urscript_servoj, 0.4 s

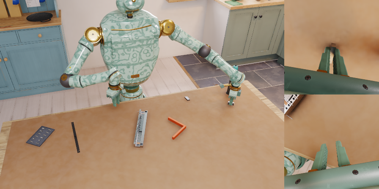R joints 45 43 -62 130 102 -130 80, 332 -169 120, 0 0 -100, 64 -77 0, 21. L joints 32 56 -24 53 89 -92 -122, 418 607 16, -1 0 -100, -77 64 1, 9. Torso joints 342. Base. Camera 1578 -330 1108, -78 21 -60, 27 96 -1
servoj([0.7905, 0.7448, -1.0816, 2.2603, 1.7826, -2.2702, 1.4016]) # right
rq_move(207) # right
servoj([0.5633, 0.9701, -0.4113, 0.9181, 1.5529, -1.6009, -2.1206]) # left
rq_move(235) # left
set_torso([0.342])
set_base([0.000, 0.000, 0.0000])

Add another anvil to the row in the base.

servoj([0.7847, 0.7488, -1.0714, 2.2620, 1.7804, -2.2609, 1.3895]) # right
rq_move(195) # right
servoj([0.5665, 0.9696, -0.4118, 0.9164, 1.5530, -1.6033, -2.1204]) # left
rq_move(240) # left
